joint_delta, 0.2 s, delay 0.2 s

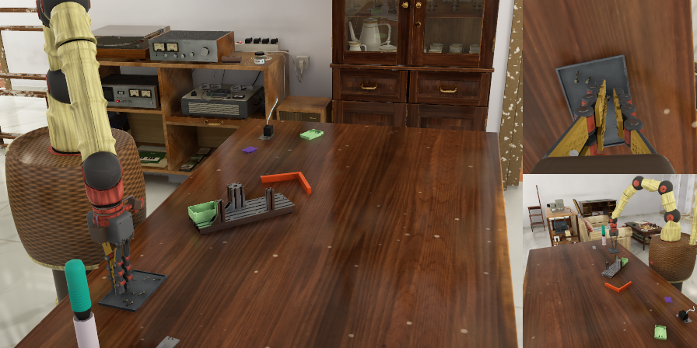R joints 53 18 50 78 0 34 51, 374 -444 36, 0 0 -100, -97 23 0, 10. Torso joints 207. Base. Camera 1052 -1520 809, -27 88 -39, 96 27 -4

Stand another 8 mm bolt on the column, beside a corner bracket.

R498500494504495507179500 B500500500
